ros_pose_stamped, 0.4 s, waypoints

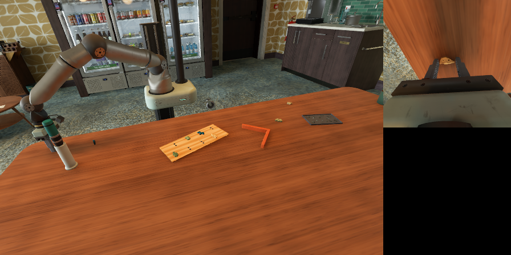R 344 -558 13, 0 0 -100, 99 -13 0, 42. Base. Camera 1217 -42 522, -84 15 -53, 23 97 -8
pose: {position: {x: 0.3438, y: -0.5578, z: 0.0126}, orientation: {x: -0.751, y: -0.661, z: 0.000, w: 0.000}}
gripper: {position: 0.0420}
base: {forward: 0.0000, left: 0.0000, turn_left: 0.000}

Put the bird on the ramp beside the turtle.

pose: {position: {x: 0.3437, y: -0.5578, z: 0.0120}, orientation: {x: -0.750, y: -0.661, z: 0.000, w: 0.001}}
gripper: {position: 0.0342}
base: {forward: 0.0000, left: 0.0004, turn_left: 0.000}
